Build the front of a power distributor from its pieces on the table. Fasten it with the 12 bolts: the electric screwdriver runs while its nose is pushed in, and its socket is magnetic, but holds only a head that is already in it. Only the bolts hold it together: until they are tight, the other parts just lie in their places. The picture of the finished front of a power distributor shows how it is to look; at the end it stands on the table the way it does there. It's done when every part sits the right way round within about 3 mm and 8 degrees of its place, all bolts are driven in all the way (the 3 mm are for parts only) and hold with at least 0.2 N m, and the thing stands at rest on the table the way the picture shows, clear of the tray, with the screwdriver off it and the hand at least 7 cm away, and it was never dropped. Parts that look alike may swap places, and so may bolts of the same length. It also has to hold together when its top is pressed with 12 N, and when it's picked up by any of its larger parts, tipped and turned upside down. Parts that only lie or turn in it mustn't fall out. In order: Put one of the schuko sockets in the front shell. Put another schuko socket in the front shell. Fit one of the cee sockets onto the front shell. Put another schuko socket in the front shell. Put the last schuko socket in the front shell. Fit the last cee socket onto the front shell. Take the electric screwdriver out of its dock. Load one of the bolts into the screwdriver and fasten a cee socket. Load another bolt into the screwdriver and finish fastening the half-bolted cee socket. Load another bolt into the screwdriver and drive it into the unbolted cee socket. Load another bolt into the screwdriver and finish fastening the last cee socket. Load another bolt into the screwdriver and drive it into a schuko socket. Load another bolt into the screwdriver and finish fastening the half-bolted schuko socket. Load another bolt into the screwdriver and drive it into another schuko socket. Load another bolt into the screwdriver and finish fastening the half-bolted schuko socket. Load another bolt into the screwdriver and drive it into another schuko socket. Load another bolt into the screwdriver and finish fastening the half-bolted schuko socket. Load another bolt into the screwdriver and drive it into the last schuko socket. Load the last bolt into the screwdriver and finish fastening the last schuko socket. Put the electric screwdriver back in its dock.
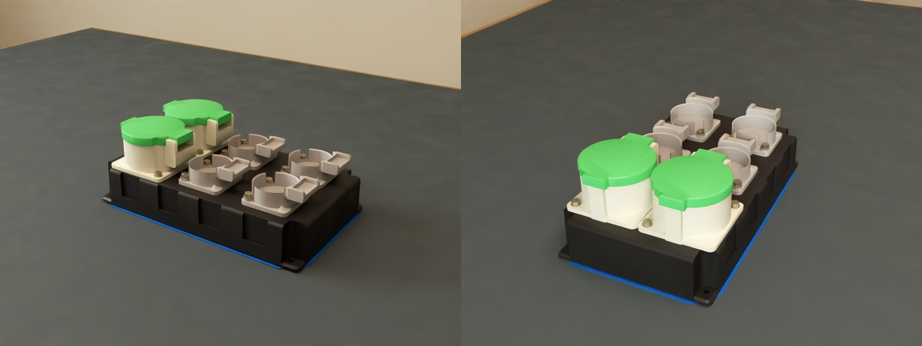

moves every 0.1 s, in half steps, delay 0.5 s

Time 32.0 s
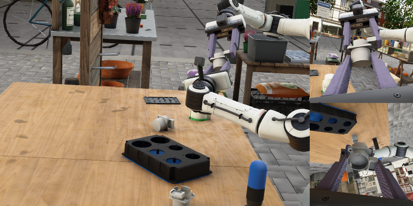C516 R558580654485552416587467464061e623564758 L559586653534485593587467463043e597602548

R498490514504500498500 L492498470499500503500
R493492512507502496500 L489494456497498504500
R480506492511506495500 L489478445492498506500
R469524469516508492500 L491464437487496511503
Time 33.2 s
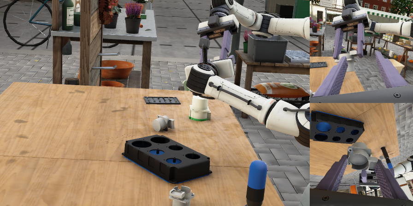C516 R549585648484566427581467452061e608564750 L555577632530501595592473471064e598592531

R458570447520514495500e456498419 L495488400472500520500
R459572449520514495500 L493494401470500521500
R461572452519512497500 L494498398470502521500
R464572455517512498500 L496500397470502521500
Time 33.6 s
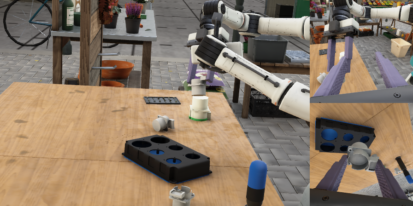C516 R539599635483579441574471440061e593562735 L555570612525523594596484478064e600580518

R471566463514510497500 L494504398470502521500
R480558472510506497500 L494508398470502521500
R488542486504504500500 L494512398470504520500
R496526496 L494516398470504520500e523464480
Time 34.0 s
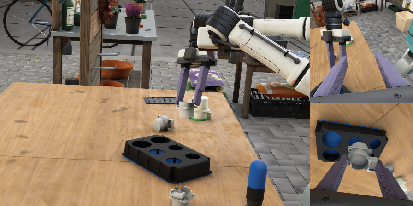C516 R530614623482588455567477429061e582562716 L554568590518546587598496482064e605569510

L496522397469504518500
L497524394467504519500e531468478
R499500498502500499500 L495528395467504519500
L493532396469504518500
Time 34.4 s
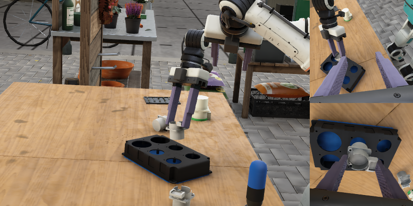C516 R523628615482593467561484423061e578566700 L552569567510566574598508480064e608562506

R502502499500500500500 L493536396470506515500
L494536398469506513500
L497536399469506513500
R500498500 L495540400469506513500
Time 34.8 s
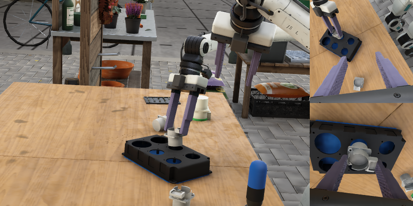C516 R523631615481593467561485422061e578567699 L551573545502582557595516474064e614555502

L496544402469506513500
L495546404469506513500
L496546406470504511500
L497550408470504511500
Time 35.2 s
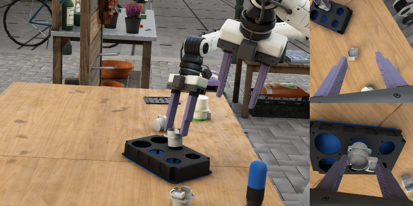C516 R523632614481593468561485422061e578567698 L550580522493593537592521466064e620554498

L495552409470506511500
L495554409470506508500
L496558411470504508500
L497560412470504508500
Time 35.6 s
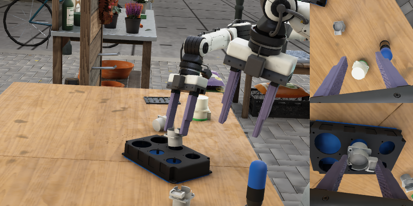C516 R523632614481593468561485422061e578566698 L549590500484598516588521457064e627555495

L498562414472504507500
L497564417472504507500
L495568422474504506500
L494568429476504505500
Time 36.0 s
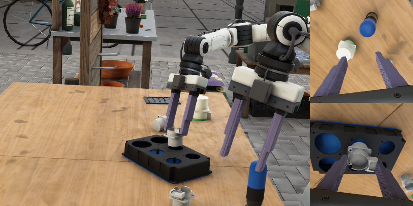C516 R523631614481593468561485422061e578566698 L548601480478597495585516449064e634557493

L496566437479504506500
L496562446482502504500
L498548461487500502500
L497532477492500502500
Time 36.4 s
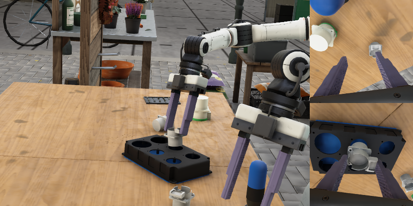C516 R523632615481593468561485422061e578566698 L547615461473593475582509444064e639559492

L499514489
L501504497
hold
hold
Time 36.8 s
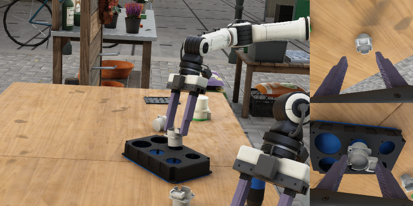C516 R523632614481593468561485422061e578566698 L547629446469587461580502440064e639562492

hold
hold
hold
hold
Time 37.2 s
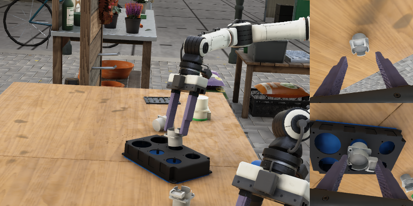C516 R523632614481593468561485422061e578566698 L546633443469585458580500440064e639563492

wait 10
R502500499
R504504500498500501500
R507508501
R504510500
R502510499
R500510500
R500508500
R499504503
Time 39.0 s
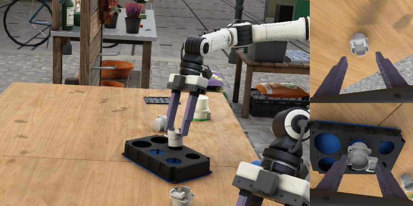C516 R523632614481593467561485422061e579567699 L547633443469585458580500440064e639563492

R497504504
R496504506
R496504506
R497502504504500503500
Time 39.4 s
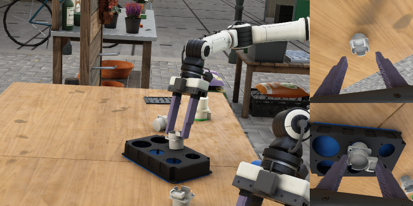C516 R524634614481593467561485422061e579568699 L547633443469585458580500440064e639563492

R498502501510500506500
R500506500513500509500
R501506497512500510500
R502506499511500508500
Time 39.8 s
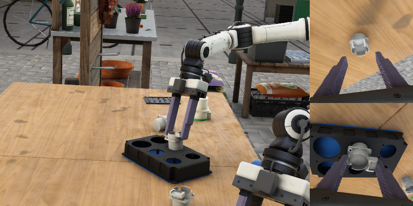C516 R523635615481592467561484422061e579568699 L547633443469585458580500440064e639563492

R501506497510500506500
R501508497507500505500
R501510497
R502510499501500502500
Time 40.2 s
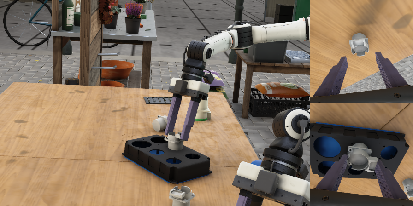C516 R524636615478593472561491422061e579568698 L547633443469585458580500440064e639563492

R502510499
R502508499
R500508500
R500508500
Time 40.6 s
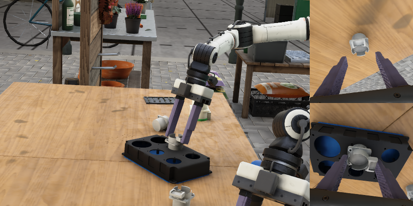C516 R524637614473594478561499421061e578567695 L547633443469585458580500440064e639563492

R500508500
R500508500
R500508500
R500506500
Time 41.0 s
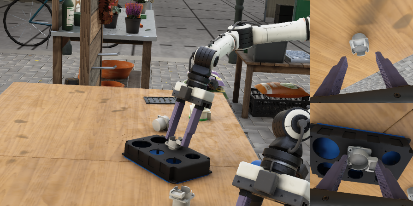C516 R524639614472594478561500421061e578568695 L546633443469585458580500440064e639563492

R500506500
hold
hold
hold
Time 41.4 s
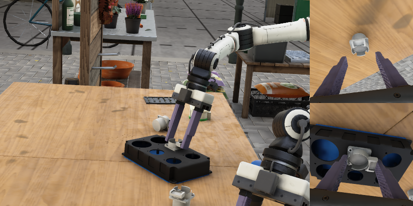C516 R524641614472594478561500421061e578569694 L547633443469585458580500440064e639563492

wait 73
R500506500500500500515
R500506500500500500512
hold
hold
L500500500
R503494501
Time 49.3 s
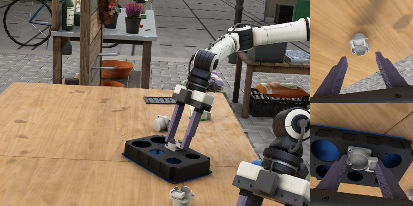C516 R524641614472594478561500421061e579569694 L547633443469585458580500440064e639563492

R504488503
R505478506
R508466507
R514456511e498472519
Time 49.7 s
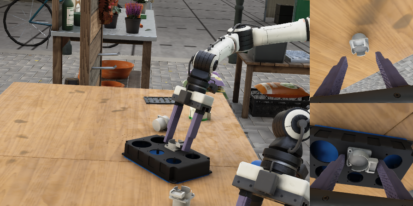C516 R524642614473594478561500421073e579570694 L547633443469585458580500440064e639563492

R519454515
R529458526
R543466532
R555476544
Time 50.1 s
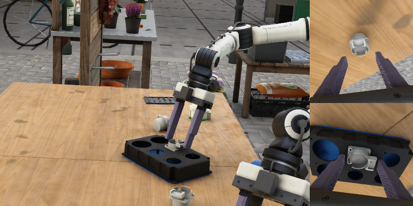C516 R525639615472594478561500421073e578568696 L546633443469585458580500440064e639563492

R564490553
R565500555e522494567
R562506549
R550508538
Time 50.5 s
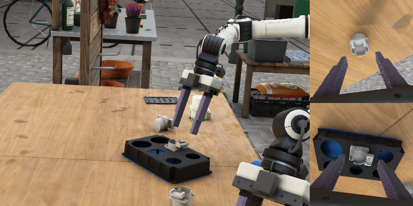C516 R530629619472593478561500421073e579563702 L547633443469585458580500440064e638563492

R533510526
R515508513
R506504504
hold
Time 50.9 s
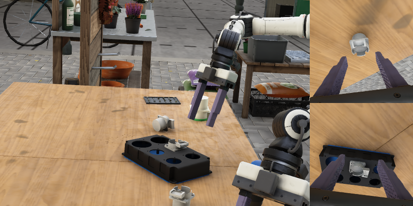C516 R544627630472593478561500421073e582561716 L546633443469585458580500440064e638563492

hold
hold
hold
hold
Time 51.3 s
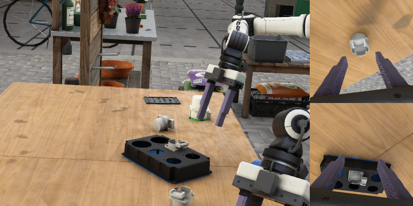C516 R550628635472593478561500421073e586562723 L547633443469585458580500440064e638563492

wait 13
L497504499
L494514496
L491526491
L487538487
L486542485
L486540485
L488528486
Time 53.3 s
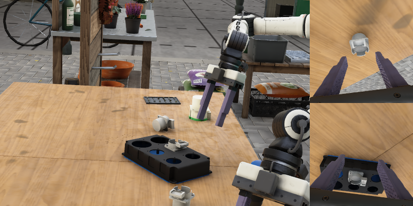C516 R550628635472594478561500421073e586562723 L546633443469585458580500440064e638563492

L494516492
L497508495
hold
hold
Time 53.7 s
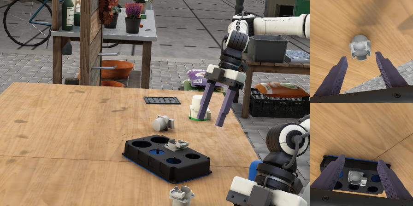C516 R550628635472594478561500421073e586562723 L544640441469585459580500440064e633567494

L500500500500502500460
L500500500500500500460
L500498500500500500460
hold
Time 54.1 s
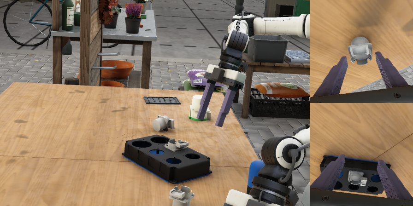C516 R550628635472594478561500421073e586562723 L542645438469585458580500440064e630569496

L500500500500500500460
L500500500500500500490
L500500500500500500490
L500500500500500500490
